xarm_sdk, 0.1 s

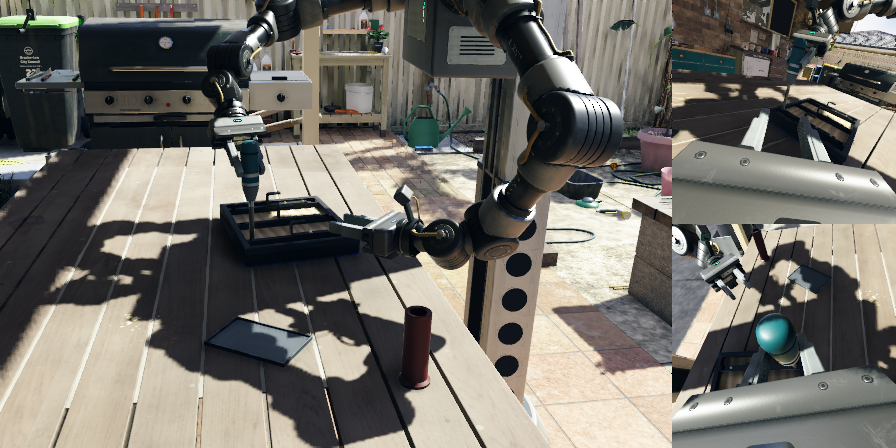R 491 174 197, -31 70 -64, 92 40 0, 36. L 312 323 131, 81 -58 -2, -58 -81 1, 40. Base. Camera 407 1458 543, -7 -94 -34, -100 7 2
right.set_servo_cartesian([491.2, 174.4, 196.7, -180.0, -50.2, 113.7])
right.set_gripper_position(278)
left.set_servo_cartesian([312.3, 322.9, 131.2, 164.2, -88.8, -19.8])
left.set_gripper_position(313)
base.move(0.0, 0.0, 0.0)

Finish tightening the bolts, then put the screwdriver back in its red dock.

right.set_servo_cartesian([491.1, 173.6, 193.6, -180.1, -50.3, 113.8])
right.set_gripper_position(205)
left.set_servo_cartesian([312.3, 322.8, 131.2, 166.0, -88.8, -21.6])
base.move(0.0, 0.1, 0.0)
